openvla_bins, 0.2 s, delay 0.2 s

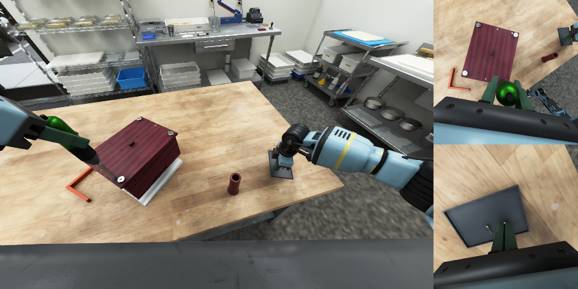R 274 104 662, 0 64 77, -23 75 -63, 2. L -291 -13 295, 21 28 94, 87 37 -31, 32. Base. Camera 1348, 0 -64 -76

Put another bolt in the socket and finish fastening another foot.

126 122 120 128 127 127 0 128 124 124 128 128 128 0 128 128 128
